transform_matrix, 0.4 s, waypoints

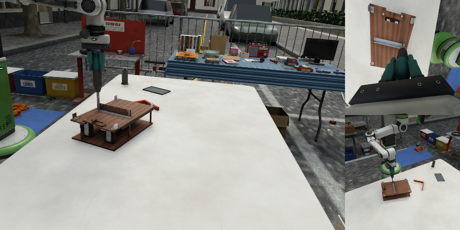R 642 -288 1020, 1 0 -100, -99 -12 -1, 32. Base. Camera 1051 -1332 1266, -9 93 -36, 99 13 7
matrix: 0.119 -0.993 0.007 0.642 -0.993 -0.119 -0.002 -0.288 0.003 -0.007 -1.000 1.020; gripper: 0.032
base: 0.000 0.000 0.000

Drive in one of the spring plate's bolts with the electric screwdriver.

matrix: 0.105 -0.994 -0.003 0.643 -0.994 -0.105 -0.002 -0.288 0.002 0.003 -1.000 1.014; gripper: 0.000
